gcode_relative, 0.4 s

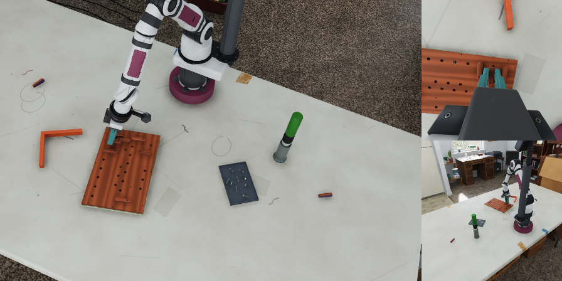R 366 -133 49, 7 -24 -97, -96 -29 0, 13. Camera 1062 356 1255, -56 -13 -82, -37 92 11

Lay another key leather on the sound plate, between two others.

G91 G1 X-0.6 Y-4.0 Z-4.9 A0.1 B-0.3 C-0.3 S0.0
